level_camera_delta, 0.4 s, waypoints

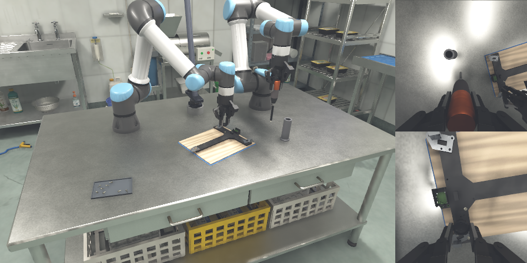R 138 629 1277, 0 100 0, -88 0 -48, 29. L 375 437 1268, 0 100 0, -94 0 -35, 35. Camera 700, 0 48 88, 100 0 0

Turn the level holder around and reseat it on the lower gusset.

R499510499500481500471 L500499500499499500465
